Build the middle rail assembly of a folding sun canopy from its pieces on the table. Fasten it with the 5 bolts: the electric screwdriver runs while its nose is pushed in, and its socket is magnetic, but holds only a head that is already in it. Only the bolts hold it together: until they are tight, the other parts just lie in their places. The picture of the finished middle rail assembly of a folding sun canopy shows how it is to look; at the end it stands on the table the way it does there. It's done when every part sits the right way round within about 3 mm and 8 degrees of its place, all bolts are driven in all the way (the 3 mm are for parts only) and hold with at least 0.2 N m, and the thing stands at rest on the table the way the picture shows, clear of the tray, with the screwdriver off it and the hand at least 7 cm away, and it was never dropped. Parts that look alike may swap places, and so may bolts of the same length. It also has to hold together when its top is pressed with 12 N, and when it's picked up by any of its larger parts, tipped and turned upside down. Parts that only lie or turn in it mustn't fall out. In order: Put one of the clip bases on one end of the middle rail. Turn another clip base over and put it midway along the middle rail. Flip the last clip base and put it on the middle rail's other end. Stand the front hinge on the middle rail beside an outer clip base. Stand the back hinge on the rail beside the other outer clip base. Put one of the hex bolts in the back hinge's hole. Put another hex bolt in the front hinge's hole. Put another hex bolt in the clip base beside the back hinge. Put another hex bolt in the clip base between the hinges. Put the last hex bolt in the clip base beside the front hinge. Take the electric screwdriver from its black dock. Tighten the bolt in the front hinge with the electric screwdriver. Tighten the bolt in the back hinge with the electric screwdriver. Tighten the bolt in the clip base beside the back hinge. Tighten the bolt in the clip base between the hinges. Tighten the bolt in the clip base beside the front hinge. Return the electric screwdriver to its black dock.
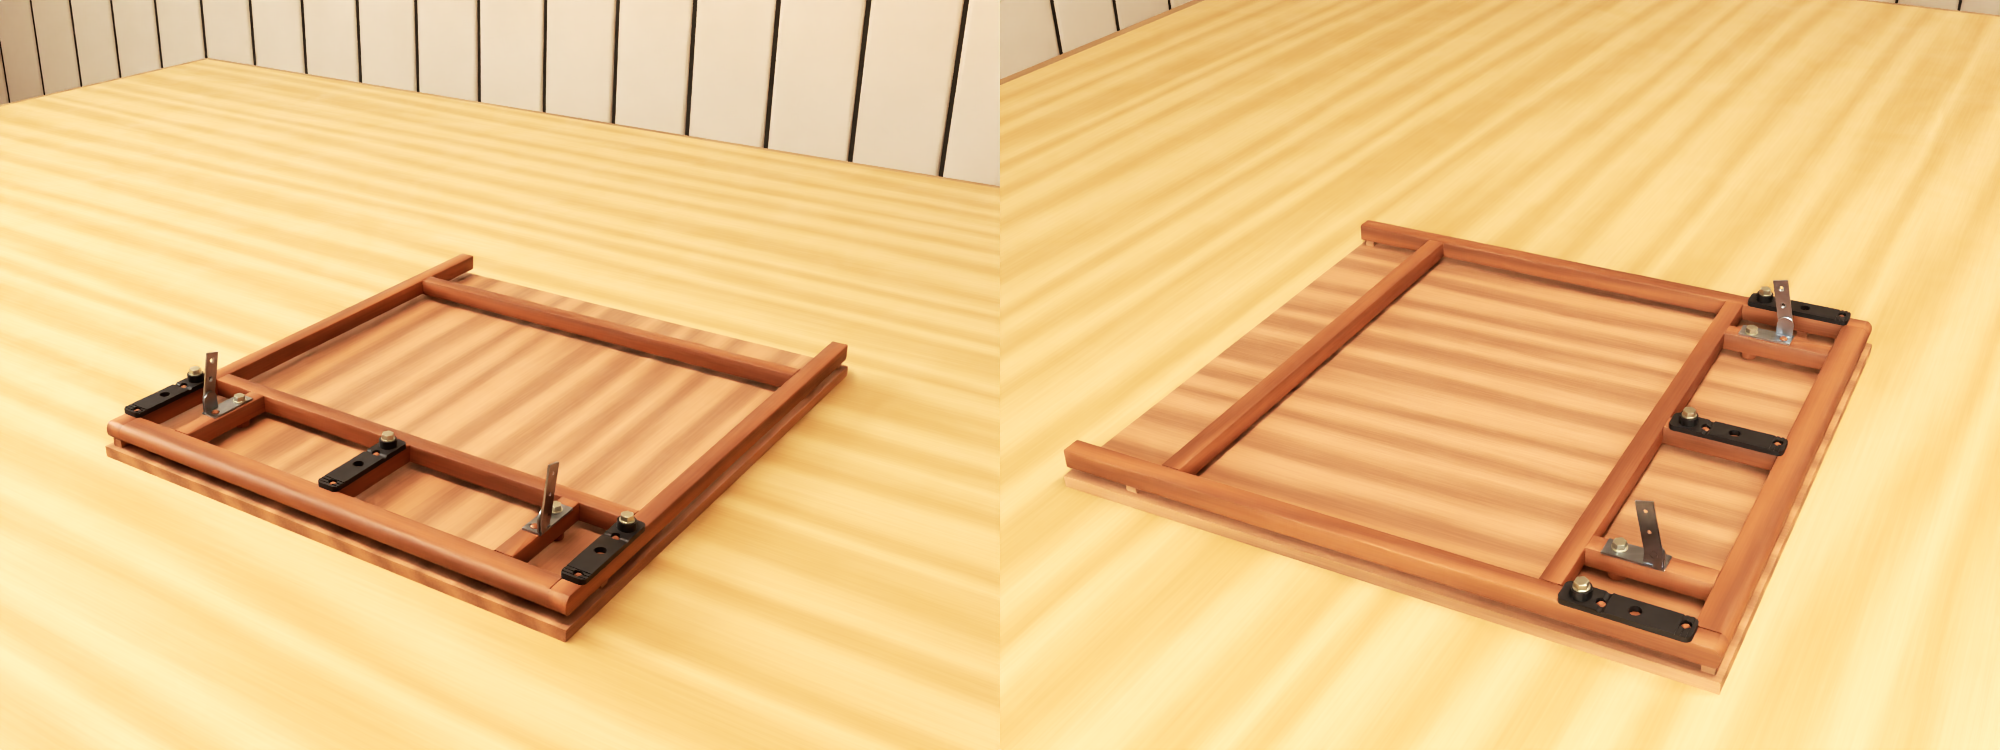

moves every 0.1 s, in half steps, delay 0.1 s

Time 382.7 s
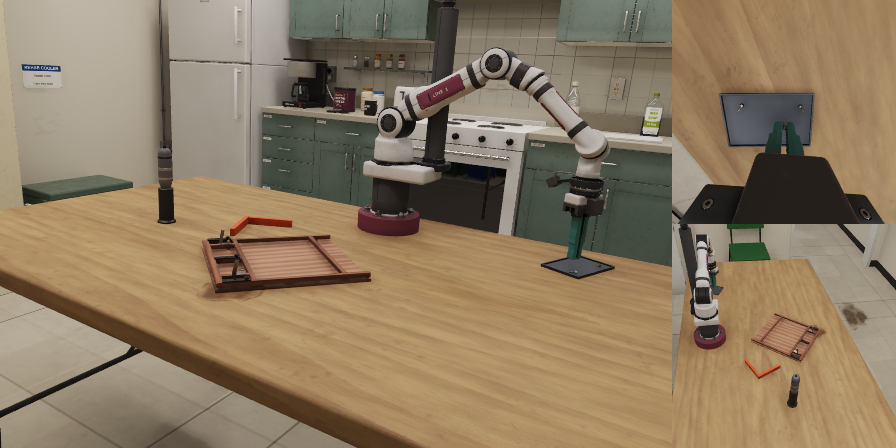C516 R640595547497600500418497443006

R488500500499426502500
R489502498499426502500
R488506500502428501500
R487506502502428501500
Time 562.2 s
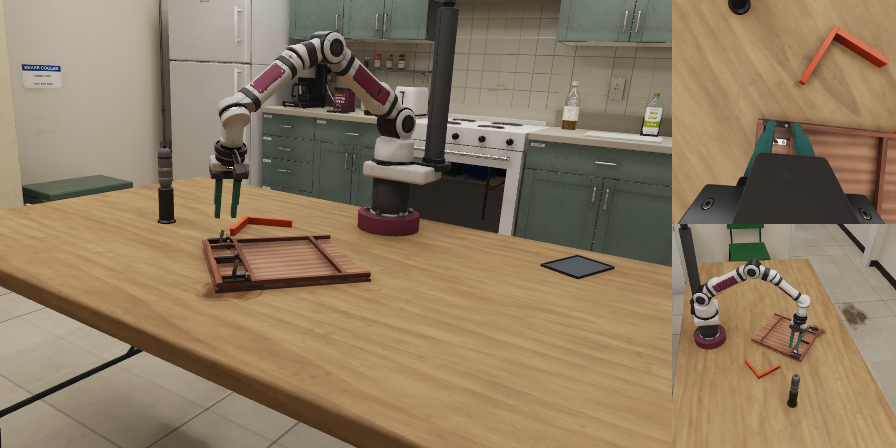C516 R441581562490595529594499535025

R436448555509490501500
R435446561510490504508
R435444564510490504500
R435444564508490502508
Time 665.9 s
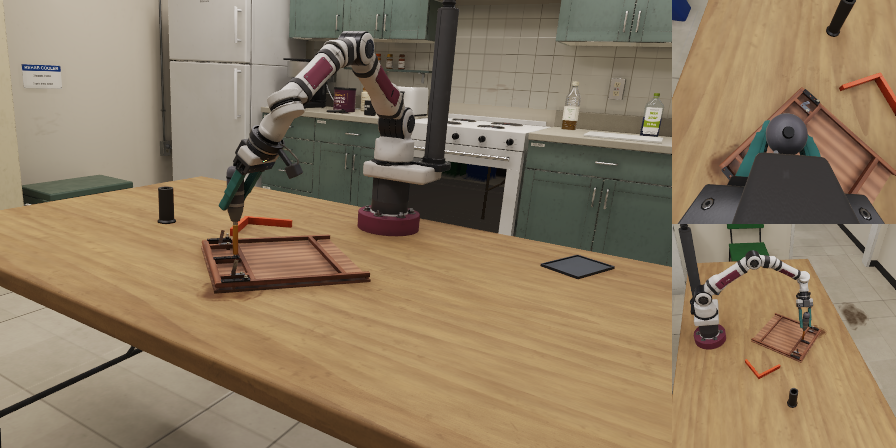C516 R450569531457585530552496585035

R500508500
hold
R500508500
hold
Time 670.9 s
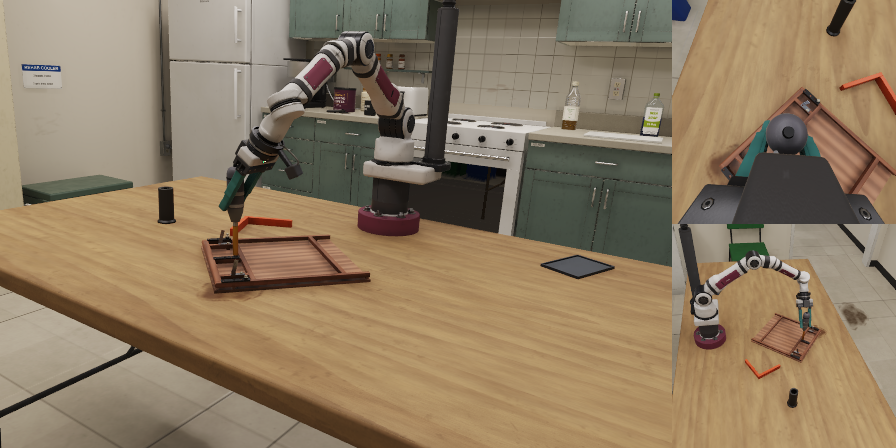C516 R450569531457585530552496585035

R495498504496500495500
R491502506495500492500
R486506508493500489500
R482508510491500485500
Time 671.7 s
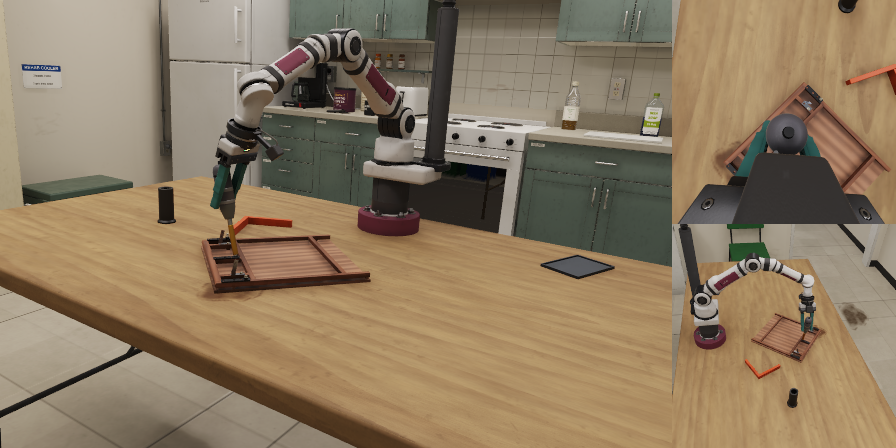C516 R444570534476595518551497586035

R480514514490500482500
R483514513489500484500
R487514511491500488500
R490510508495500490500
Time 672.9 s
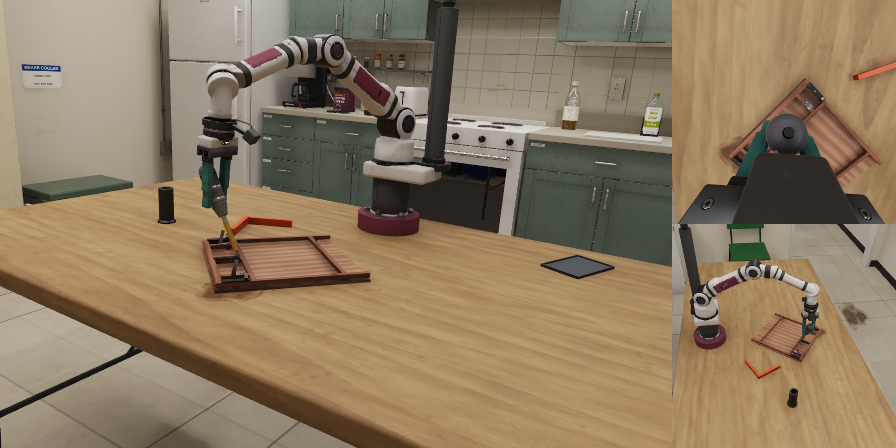C516 R439571538495600506551497586035

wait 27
R500498500500502500500
R500490507503508502500
R502482520509514505500
R501470536515528509500
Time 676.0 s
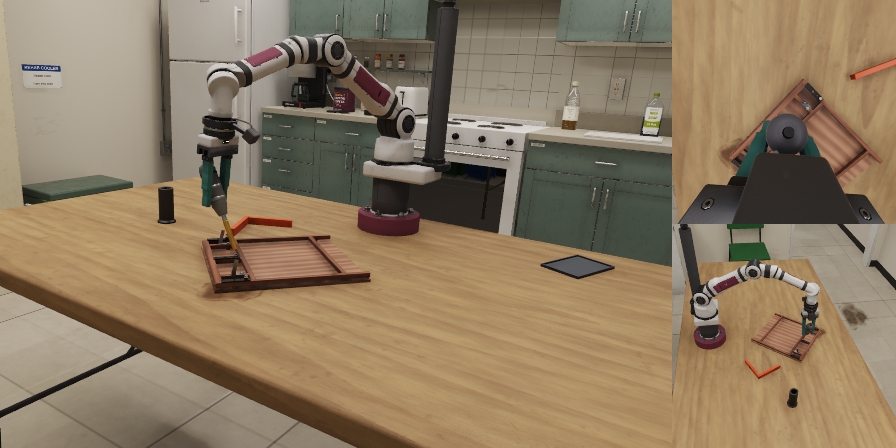C516 R439570539494599508554496584035

R502460550522542514500
R504458563527550517500
R503464572531552522500
R504474573531552522500
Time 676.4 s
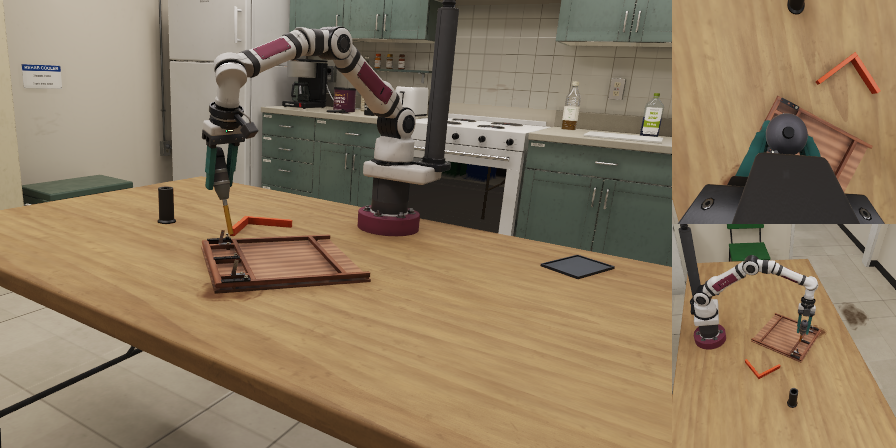C516 R441562550488596527578492562035

R505484569529548522500
R504490554525536517500
R504492535517522510500
R501496517509512505500
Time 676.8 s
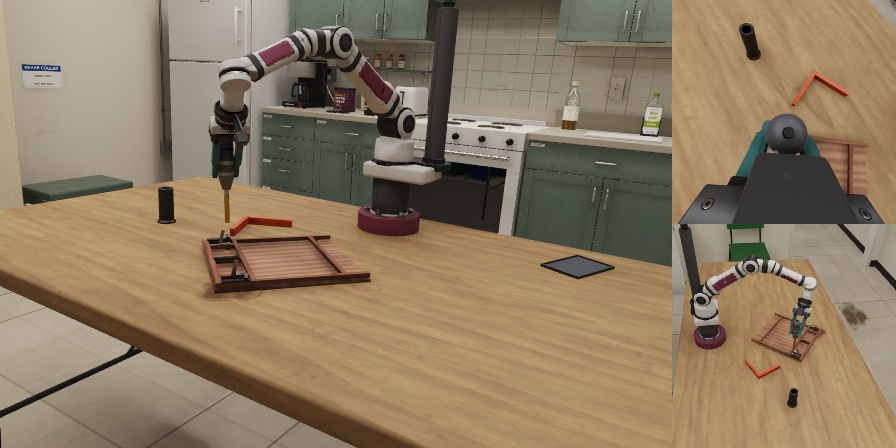C516 R442559562486587547594496535035

hold
hold
hold
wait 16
R501508498
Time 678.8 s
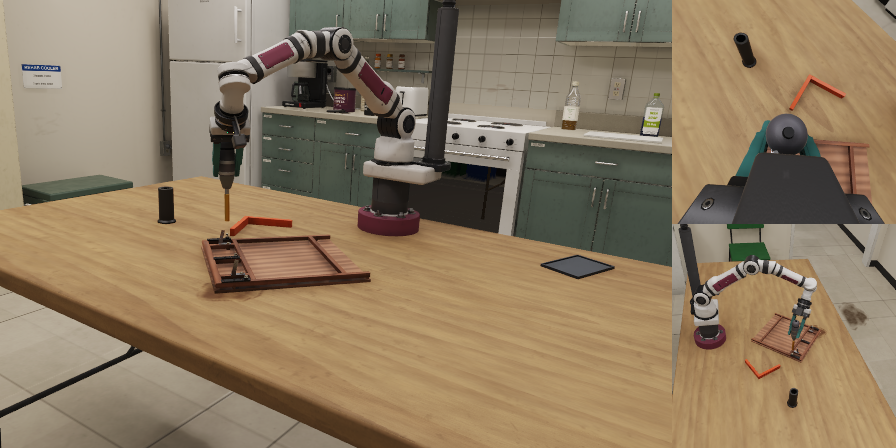C516 R442559564487586550595496532035

R501524498
R501532498
R501520498
hold
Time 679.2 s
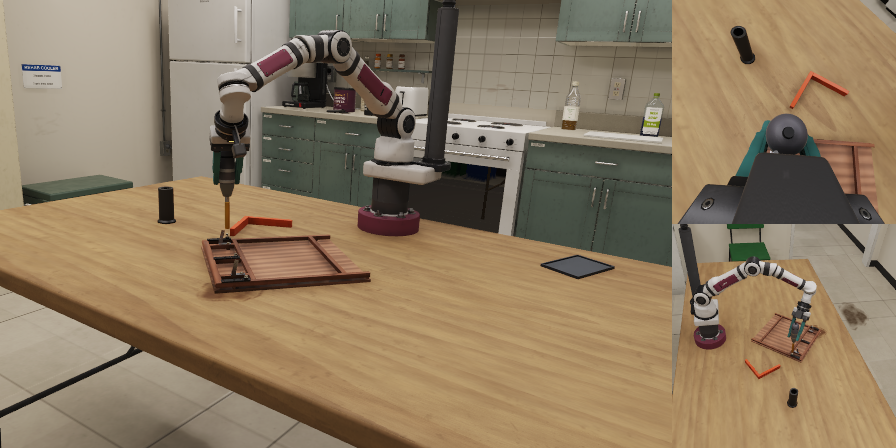C516 R442564563487586550595496532035

R500500500
hold
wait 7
R500500500
R500502500
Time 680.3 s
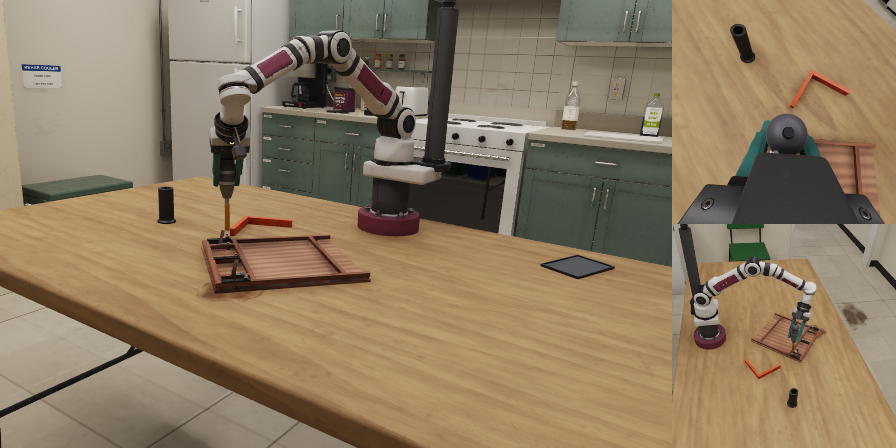C516 R442564563487586550595496532035

R500504500
R500506500
R500506500
R499504497
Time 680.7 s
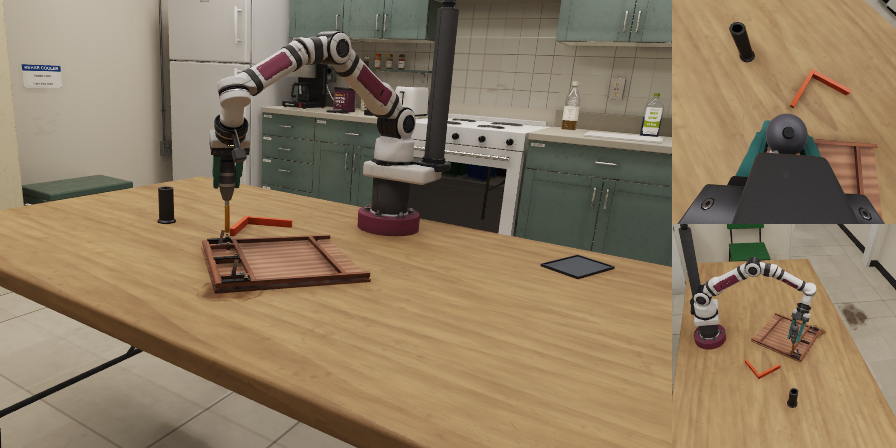C516 R442566563487586550595496532035

R499502497
R500502500
hold
hold
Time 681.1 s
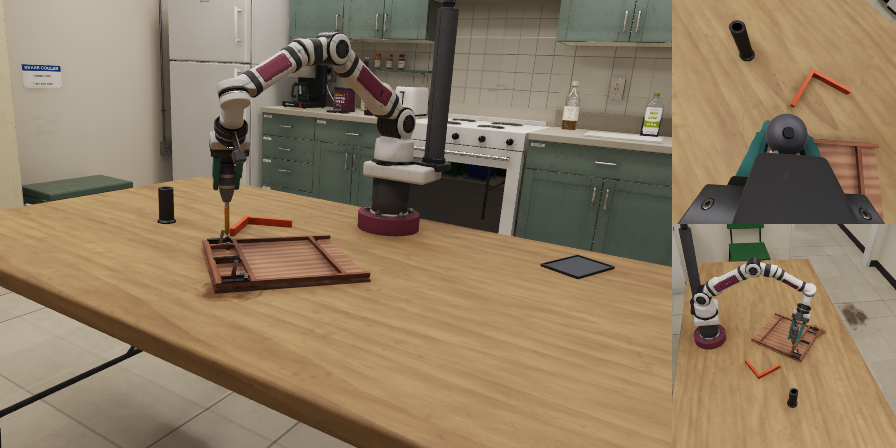C516 R442566563487586550595496532035

hold
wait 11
R499502497
hold
R499502497
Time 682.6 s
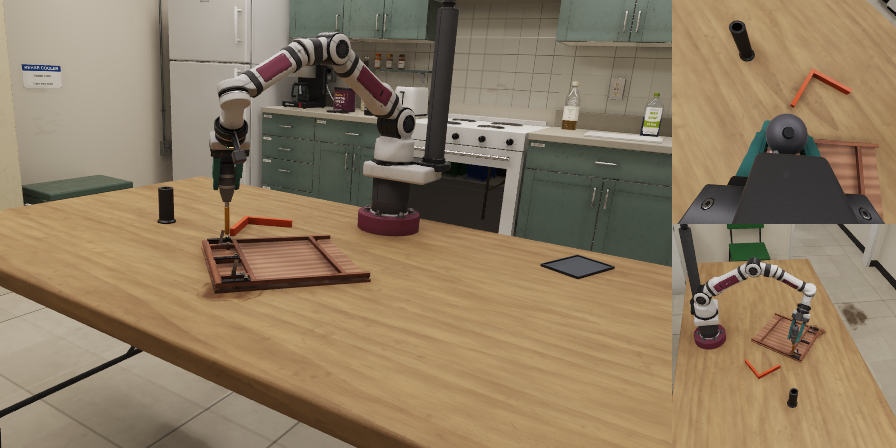C516 R442566563487585550595496532035

hold
R501502498
R503502499
R503502502
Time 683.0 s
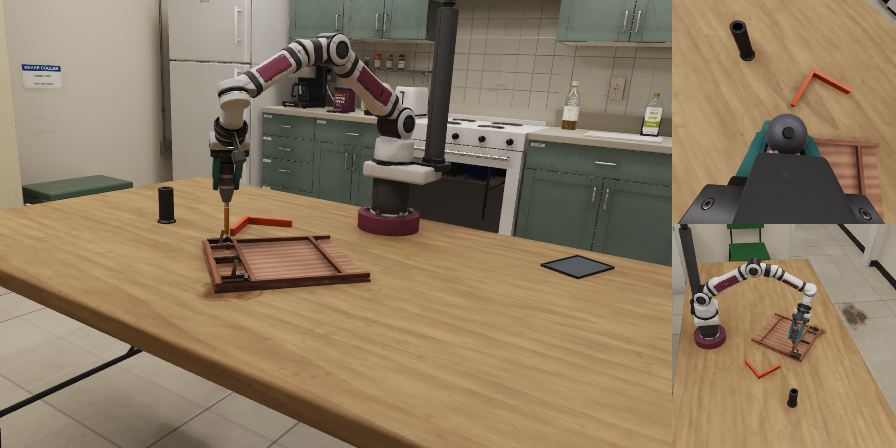C516 R442566563486585550595496532035

R502502504
R501502506
R500502504
R498502503
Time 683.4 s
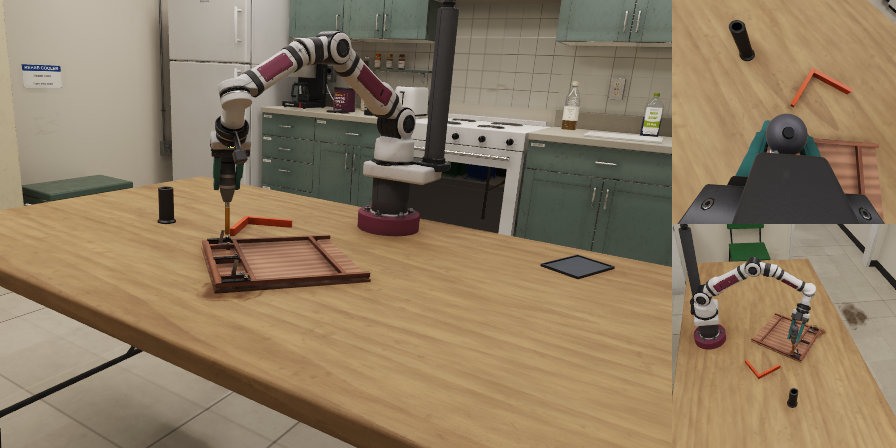C516 R442566563486586550595497532035

R496502502
R496502500
R497502498
R499500494
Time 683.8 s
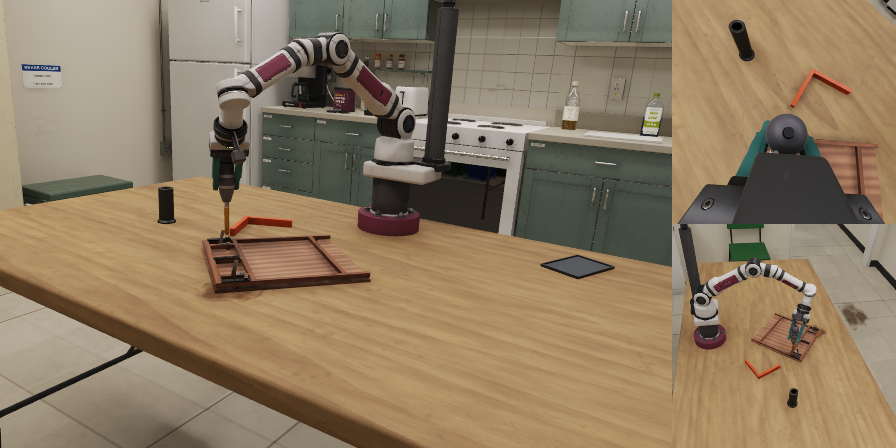C516 R442566563487586550595496532035

R500500496
R500500500
R502502501
hold
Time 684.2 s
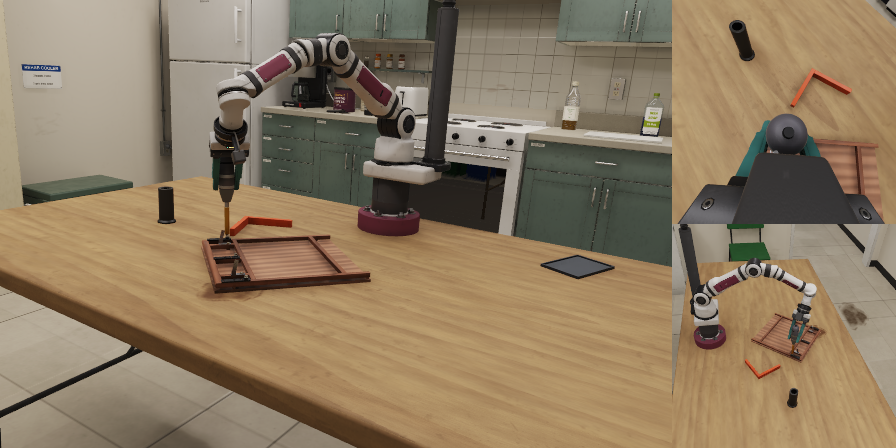C516 R442566563487586550595496532035

R500500500
hold
hold
hold
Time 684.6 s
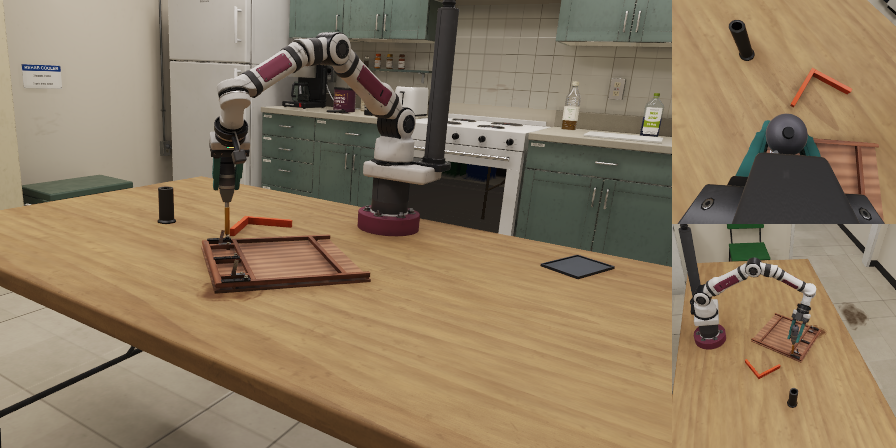C516 R442567563487586550595496532035

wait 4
R500502500
R500504500
R500506500
hold
R500506500
hold
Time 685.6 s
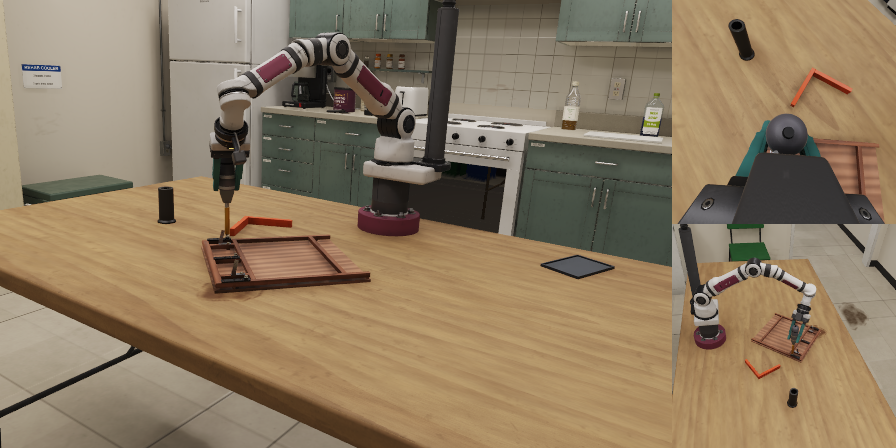C516 R442567563487586550595496532035

hold
R500506500
hold
hold
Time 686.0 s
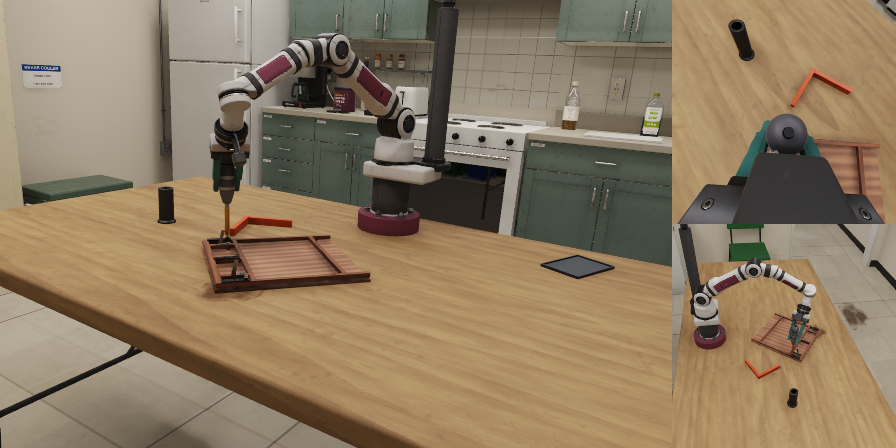C516 R442567563487585550595496532035

R500506500
hold
hold
R500506500
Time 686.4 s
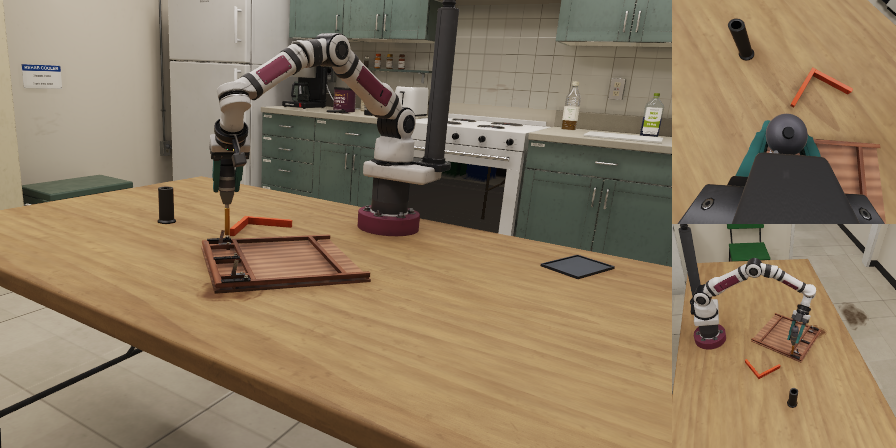C516 R442568563487585550595496532035

hold
hold
R501506498
hold
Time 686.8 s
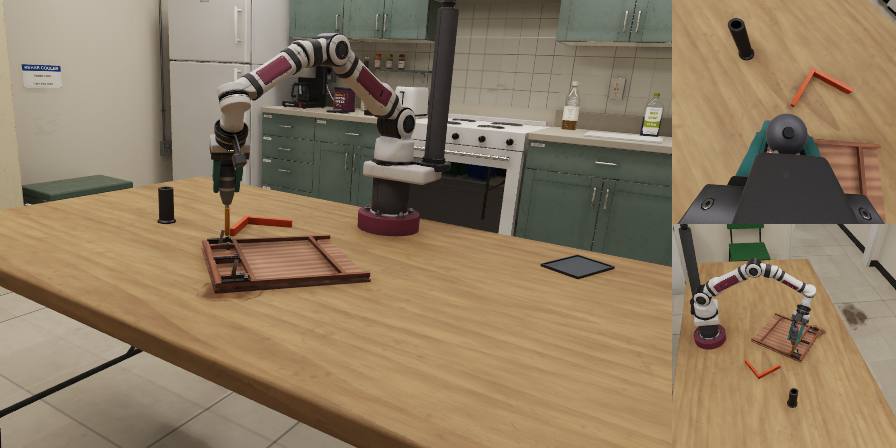C516 R442568563487585550595496532035

R500506500
R500506500
hold
R500508500
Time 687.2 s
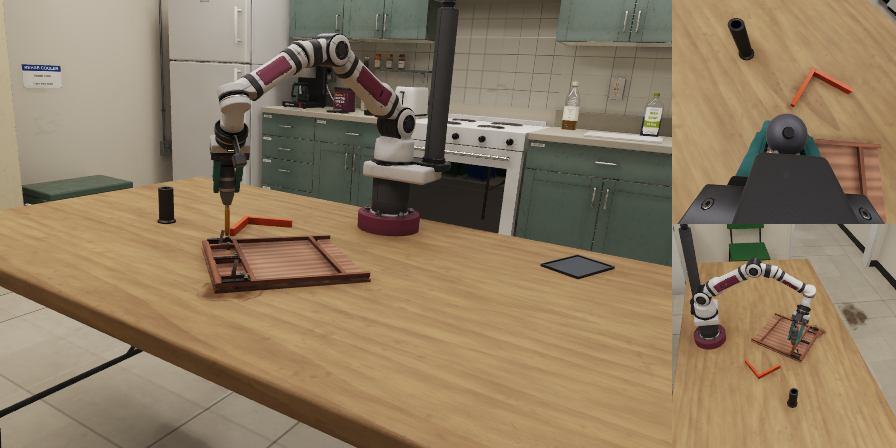C516 R442568563487585550595496532035

hold
R500506500
hold
hold
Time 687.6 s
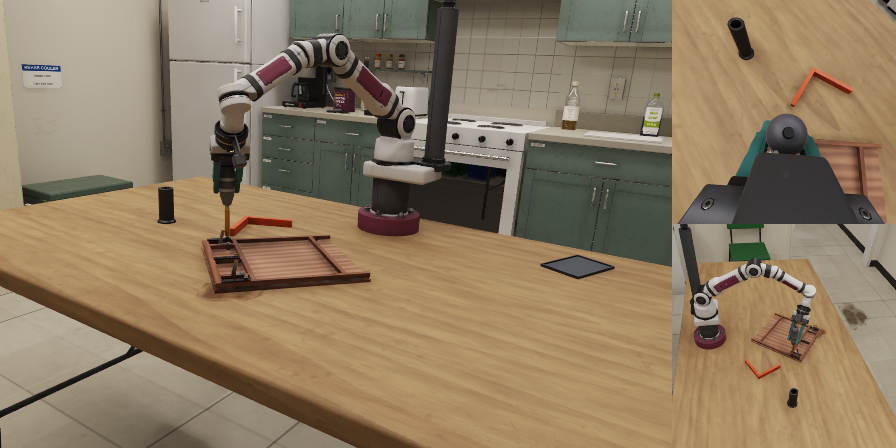C516 R442568563487585550595496532035

hold
hold
R500508500
hold
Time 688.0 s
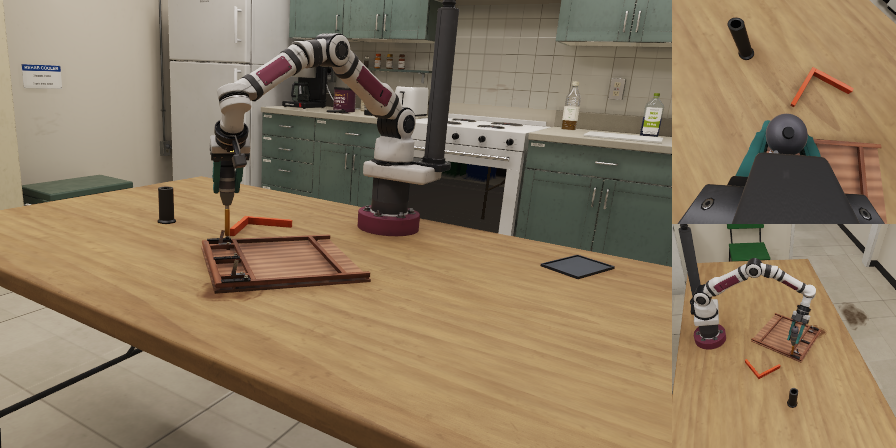C516 R442568563487585550595496532035

R500506500
hold
hold
hold
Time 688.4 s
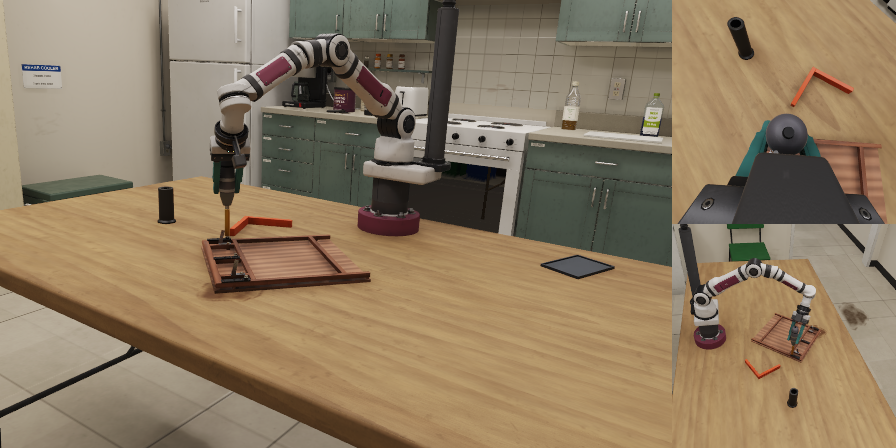C516 R442569563487585550595496532035

R500508500
hold
hold
hold
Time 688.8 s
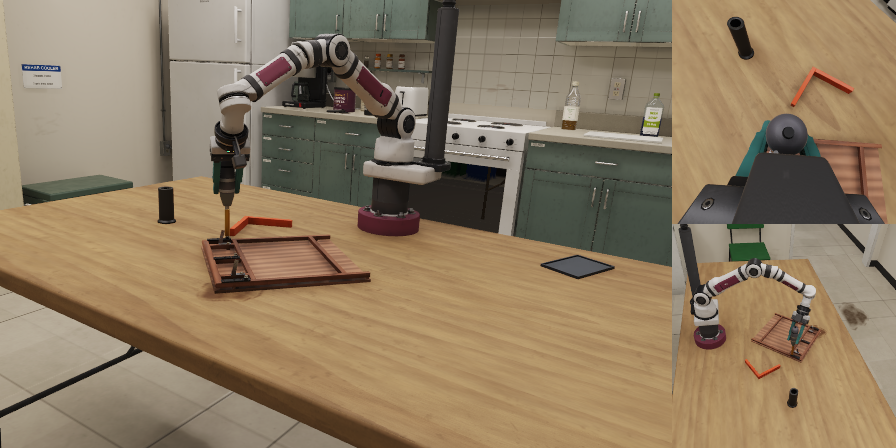C516 R442569563487585550595496532035

hold
hold
hold
hold
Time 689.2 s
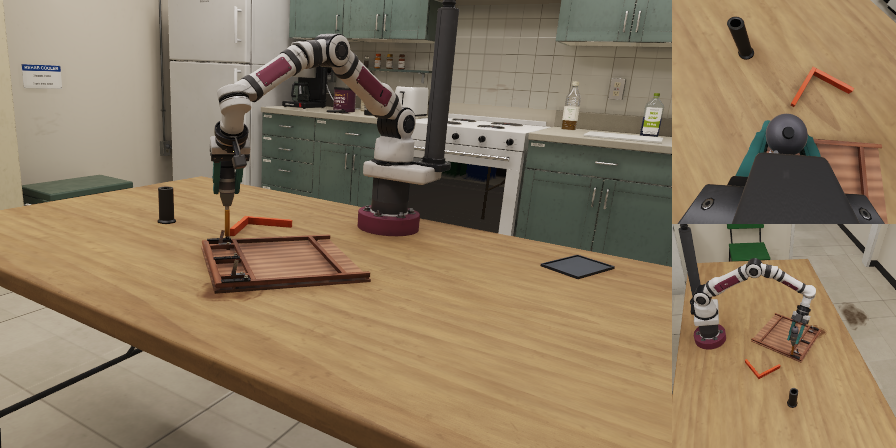C516 R442569563487585550595496532035

R500508500
hold
hold
R500506500
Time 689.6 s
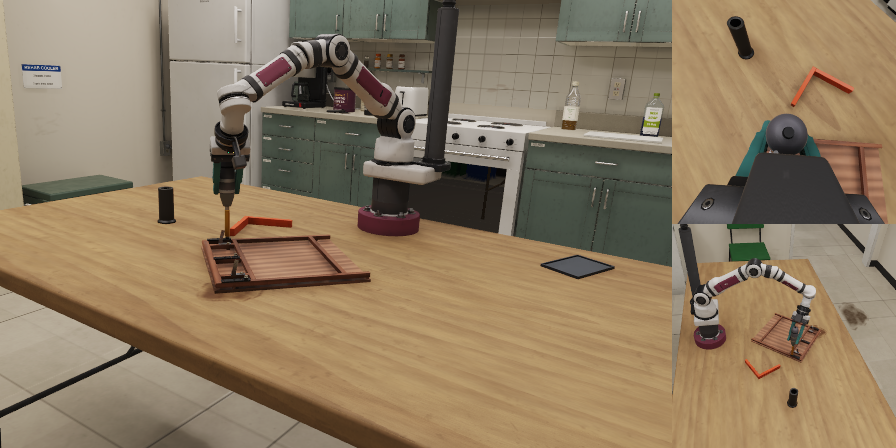C516 R442569563487585550595496532035

hold
hold
hold
R500508500
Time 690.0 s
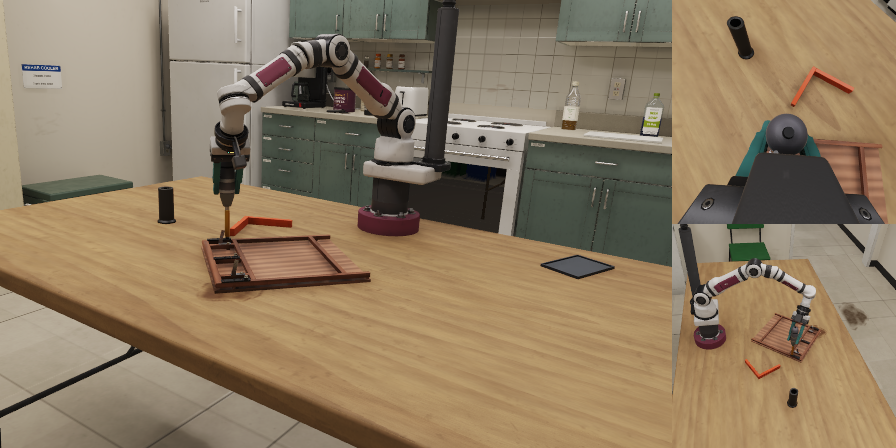C516 R442569563487585550595496532035

hold
hold
hold
hold
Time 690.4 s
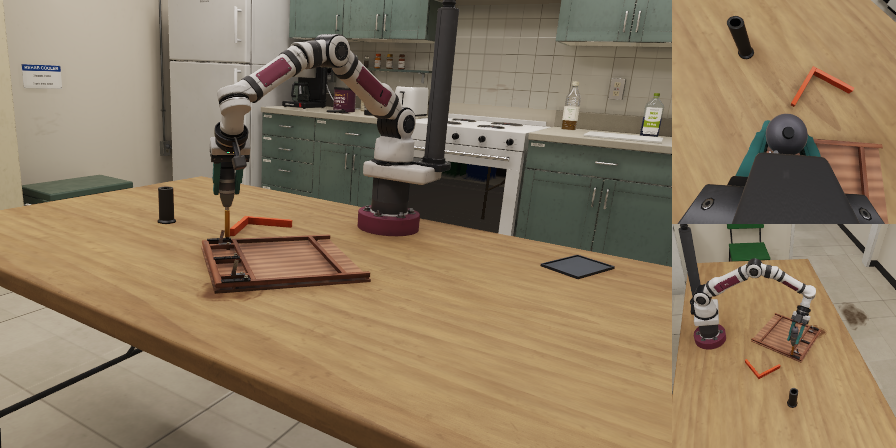C516 R442569563487585550595496532035

hold
hold
hold
hold
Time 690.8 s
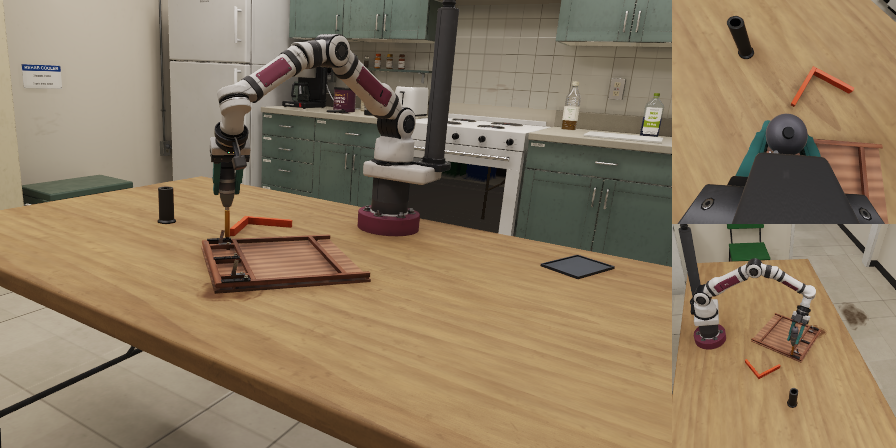C516 R442569563487585550595496532035

hold
R500508500
hold
hold
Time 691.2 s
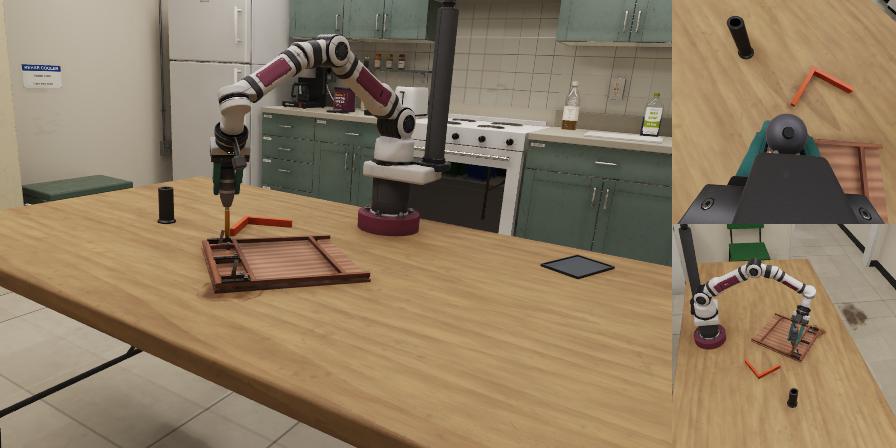C516 R442569563487585550595496532035

hold
hold
hold
hold
